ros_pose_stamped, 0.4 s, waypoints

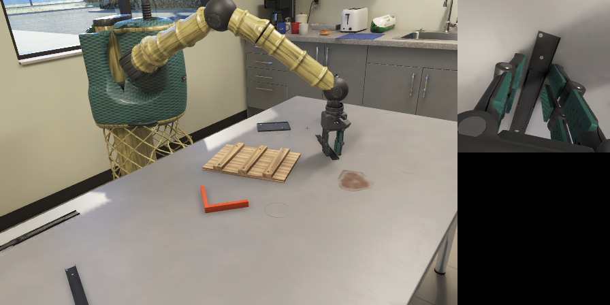R 909 -409 779, 0 0 -100, -96 -28 0, 33. Base. Camera 831 -1718 1374, -22 88 -42, 98 21 -6
pose: {position: {x: 0.9091, y: -0.4091, z: 0.7788}, orientation: {x: 0.799, y: -0.602, z: 0.000, w: 0.003}}
gripper: {position: 0.0328}
base: {forward: 0.0000, left: 0.0000, turn_left: 0.000}

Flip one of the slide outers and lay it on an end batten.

pose: {position: {x: 0.9085, y: -0.4087, z: 0.7810}, orientation: {x: 0.799, y: -0.601, z: 0.000, w: 0.003}}
gripper: {position: 0.0000}
